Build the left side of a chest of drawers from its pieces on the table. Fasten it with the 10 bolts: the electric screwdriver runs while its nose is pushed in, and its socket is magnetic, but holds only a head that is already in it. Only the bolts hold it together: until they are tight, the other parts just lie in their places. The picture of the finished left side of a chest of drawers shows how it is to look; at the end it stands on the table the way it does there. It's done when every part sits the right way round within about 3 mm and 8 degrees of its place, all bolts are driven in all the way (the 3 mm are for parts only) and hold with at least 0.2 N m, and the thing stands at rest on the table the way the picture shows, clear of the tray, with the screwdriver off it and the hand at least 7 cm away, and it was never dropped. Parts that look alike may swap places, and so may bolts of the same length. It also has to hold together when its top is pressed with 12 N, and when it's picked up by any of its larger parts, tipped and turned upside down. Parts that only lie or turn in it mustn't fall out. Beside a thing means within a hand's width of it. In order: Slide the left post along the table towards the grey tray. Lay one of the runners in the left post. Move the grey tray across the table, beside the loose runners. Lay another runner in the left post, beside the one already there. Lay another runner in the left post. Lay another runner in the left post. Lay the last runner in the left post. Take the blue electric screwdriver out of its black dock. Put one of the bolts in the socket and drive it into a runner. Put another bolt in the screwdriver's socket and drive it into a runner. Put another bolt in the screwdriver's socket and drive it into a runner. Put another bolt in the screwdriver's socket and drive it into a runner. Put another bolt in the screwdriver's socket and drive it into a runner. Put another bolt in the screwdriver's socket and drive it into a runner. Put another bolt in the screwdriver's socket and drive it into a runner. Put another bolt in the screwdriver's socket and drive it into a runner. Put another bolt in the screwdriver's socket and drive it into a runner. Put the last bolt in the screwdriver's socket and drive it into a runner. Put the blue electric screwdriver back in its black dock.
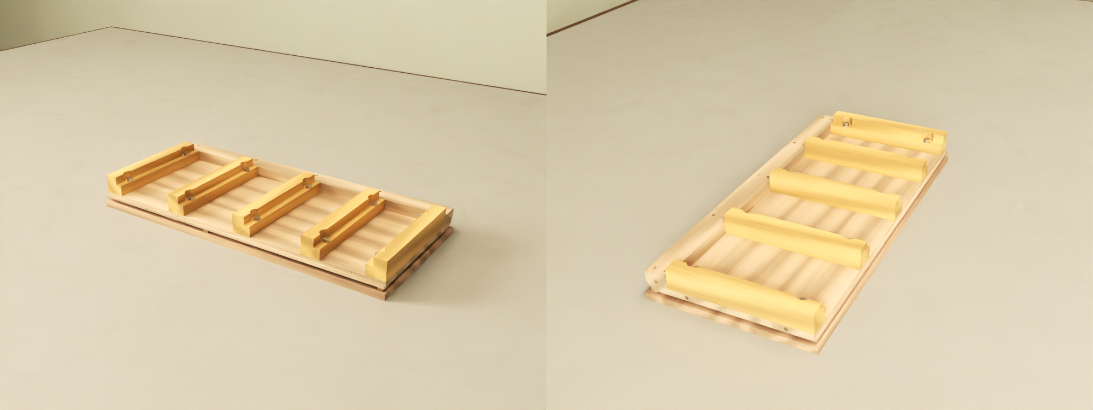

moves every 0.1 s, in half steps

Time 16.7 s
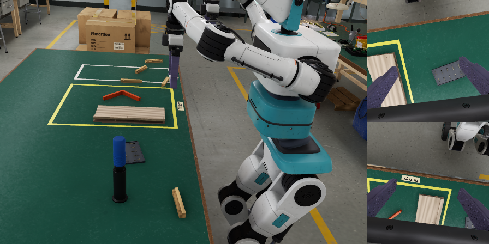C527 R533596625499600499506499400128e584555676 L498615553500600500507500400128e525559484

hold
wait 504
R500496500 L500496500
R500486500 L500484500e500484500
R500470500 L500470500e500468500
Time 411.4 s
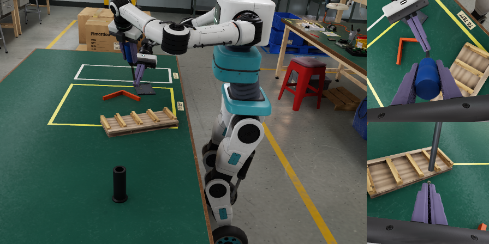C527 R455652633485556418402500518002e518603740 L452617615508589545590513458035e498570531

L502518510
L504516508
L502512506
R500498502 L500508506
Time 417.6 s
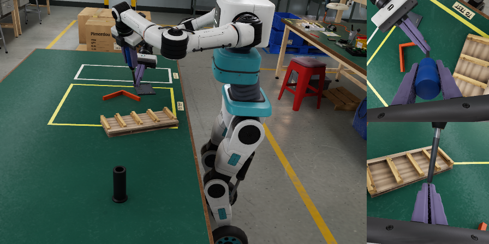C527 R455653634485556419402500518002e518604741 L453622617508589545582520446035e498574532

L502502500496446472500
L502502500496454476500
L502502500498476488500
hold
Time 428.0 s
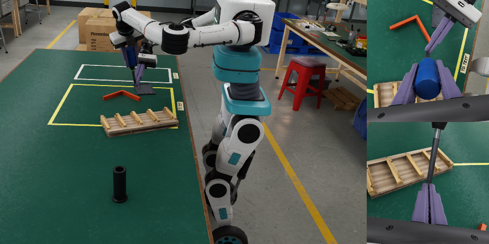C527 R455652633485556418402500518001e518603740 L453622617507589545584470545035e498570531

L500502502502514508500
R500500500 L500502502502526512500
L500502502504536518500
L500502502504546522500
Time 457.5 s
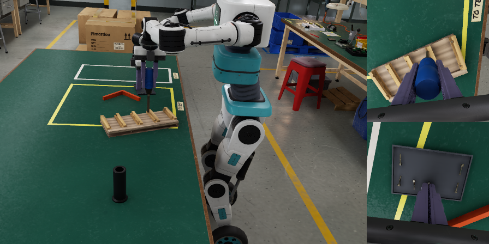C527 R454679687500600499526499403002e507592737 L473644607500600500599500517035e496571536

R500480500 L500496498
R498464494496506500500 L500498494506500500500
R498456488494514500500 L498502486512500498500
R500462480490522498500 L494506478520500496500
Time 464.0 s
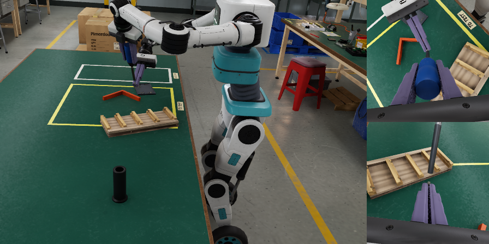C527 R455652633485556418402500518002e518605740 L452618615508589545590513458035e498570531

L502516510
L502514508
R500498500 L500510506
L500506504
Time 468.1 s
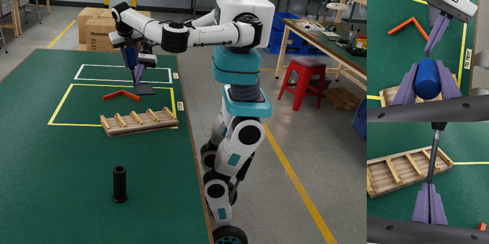C527 R455652634485556419402500518001e518606740 L453622617508589545590475535035e498569531

L500498498500492496500
L500494498498488494500
L500494498498486492500
L500496500498486494500
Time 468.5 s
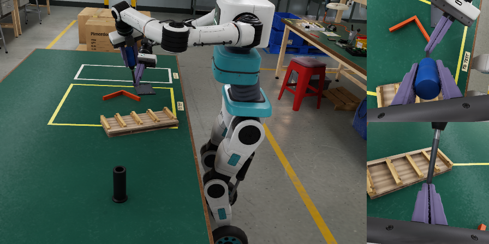C527 R455652633485556418402500518001e518606740 L453622617508589545586471543035e498569531

L502500500
L502500500500502502500
L500502500500512506500
L498502502502524510500
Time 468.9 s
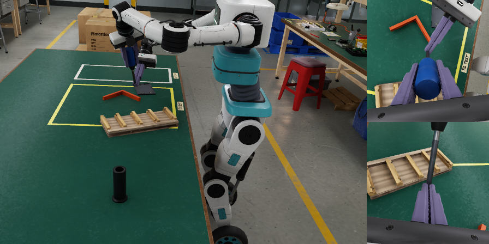C527 R455652633485556418402500518001e518606740 L453622617507589545586472542035e498569531

L498502500502534516500
L500500500504542522500
L500502500504550526500
L500502502504558528500
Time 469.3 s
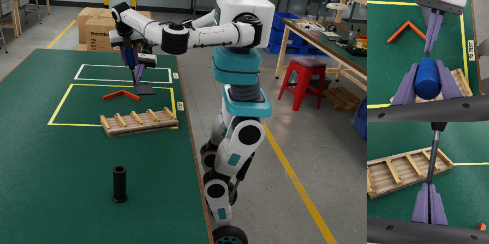C527 R455652633485556418402500518002e518606740 L453622617508589545598485512035e498570531

L498502502504564532500e498502504
L500502502506566534500
L500502500506566534500
L498500500506564532500
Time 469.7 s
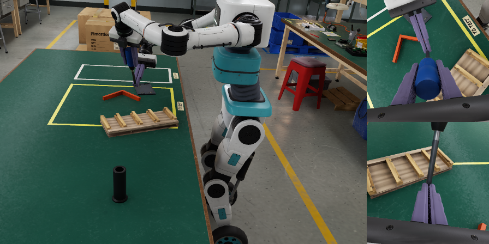C527 R455652633485556419402500518002e518605740 L452622617508589545592511463035e498572532

L498500502504562530500
L500500502502542522500
L502502502500498500500
L502502500498460480500
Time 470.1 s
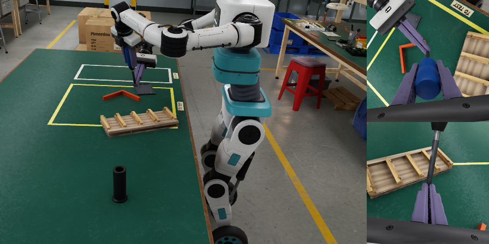C527 R455652633485556419402500518002e518605740 L452622618508589545578523441035e497573532

L502502500496446472500
L502502500494452476500
L502502502496474488500
hold
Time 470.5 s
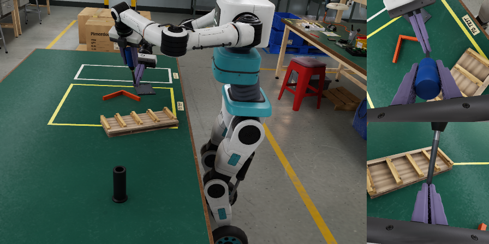C527 R455652633485556419402500518002e518605740 L452623617508589545595507469035e498572532

L500502500500498500500
hold
L500502502500500500500
L500502502
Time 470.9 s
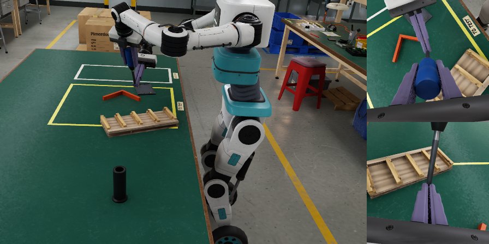C527 R455652633485556419402500518002e518605740 L452623617508589545595507469035e498572532

hold
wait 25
R500498498498500500514
R500498498498500500507
hold
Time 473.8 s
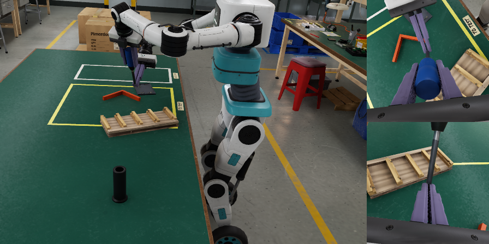C527 R455652633485556418402500518014e518606740 L452623617508589545595507469035e498572532

hold
R504502506 L500494500
R504498514 L500484494
R504496524504498504500 L500480482496498500500
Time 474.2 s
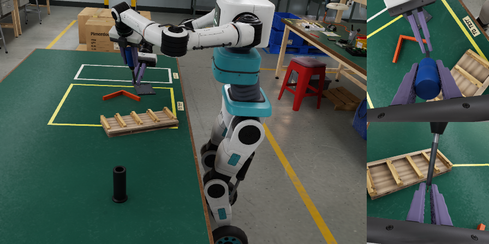C527 R455651634485555418402500518009e519605741 L453622617507589545595508470035e498572532

R504496534510492510497 L504482462490492498500
R502498538514484516500 L512488450484486496500
R500504536518480520500 L518502440478480496500e518474472
R498508534520478522500 L522512436476476496500
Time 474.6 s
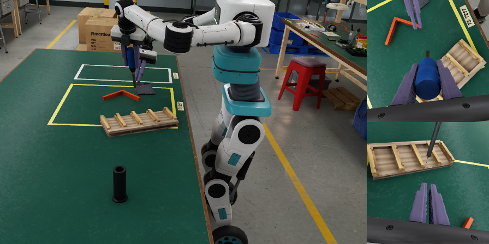C527 R455651642487563423401485505006e520601744 L455621605504594533598502481035e500568527

R496510534520478522500 L522516436476476496500
R496514532520478520500 L522518436476476496500
R496510532518476520500 L524516438476474498500
R496510532518476522500 L526516438476474500500
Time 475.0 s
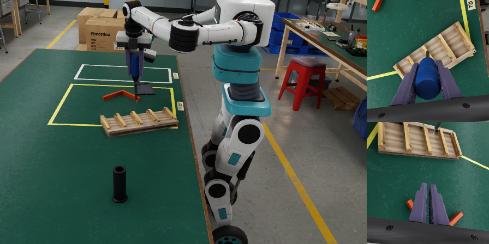C527 R454653649489571431406470485006e519598745 L460626591501599516600499501035e505565521

R496510530520476522500 L524518438476476500500
R496508530520474520500 L520522444478478498500
R496510530518474518500 L514528458484482500500
R496512532518474516500 L510528474490490500500
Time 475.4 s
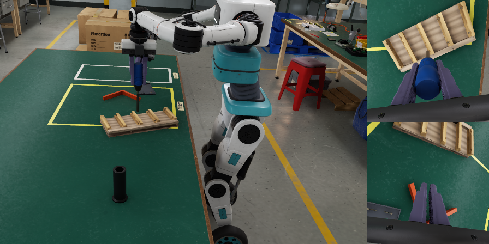C527 R453655656490579439417460462006e518596745 L464631580499600501599500516035e508565518

R498512532520472516500 L506520488496496500500
R498510530520472516500 L502512498
R498510530518472516500
R498512532518470514500
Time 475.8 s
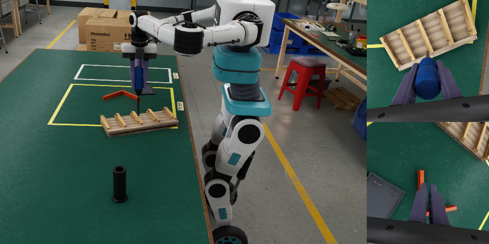C527 R453657663492586449433458439006e516594745 L465634579500600500599500517035e508566517

R496510532518470514500
R496508532518470514500
R496510532518470512500
R496508530516470510500
